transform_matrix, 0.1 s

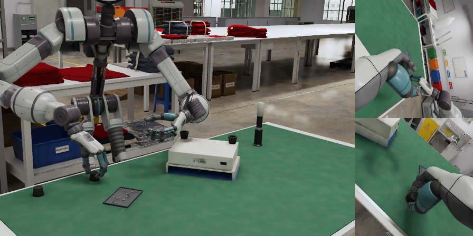R 691 -280 34, 0 0 -100, 86 50 0, 40, tips 21 28 153, 34 89 154, 9 88 154. L 718 -44 207, -26 -97 0, -85 23 47, 56, tips 21 -20 153, 34 -96 154, 9 -96 154. Base. Camera 2296 -789 715, -84 47 -26, 48 88 3
right matrix: -0.502 0.865 -0.003 0.691 0.865 0.502 -0.001 -0.280 0.001 -0.003 -1.000 0.034; gripper: 0.040; thumb: 0.021 0.028 0.153; index: 0.034 0.089 0.154; middle: 0.009 0.088 0.154
left matrix: 0.452 -0.853 -0.261 0.718 -0.123 0.230 -0.965 -0.044 0.883 0.469 -0.001 0.207; gripper: 0.056; thumb: 0.021 -0.020 0.153; index: 0.034 -0.096 0.154; middle: 0.009 -0.096 0.154
base: 0.000 0.000 0.000

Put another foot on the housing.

right matrix: -0.502 0.865 -0.003 0.691 0.865 0.502 0.000 -0.280 0.001 -0.003 -1.000 0.035; gripper: 0.034; thumb: 0.021 0.031 0.153; index: 0.034 0.085 0.154; middle: 0.009 0.083 0.154
left matrix: 0.453 -0.853 -0.261 0.718 -0.123 0.230 -0.965 -0.044 0.883 0.469 -0.001 0.207
